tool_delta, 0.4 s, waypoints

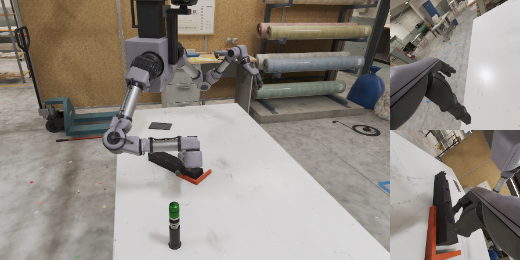R -26 755 1103, 18 88 44, -49 -30 81, 7, tips 15 30 125, 22 60 125, 5 43 74, -11 40 66, -27 38 59. L 351 511 1640, 0 100 0, -74 0 68, 96, tips 15 12 123, 26 -105 124, 5 -106 125, -16 -106 122, -40 -102 103. Base. Camera 831, 1 45 89, 100 -2 0

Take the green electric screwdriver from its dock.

R479501477500500500497t500502500i500500500m500500500r500500500l500500499 L500500500
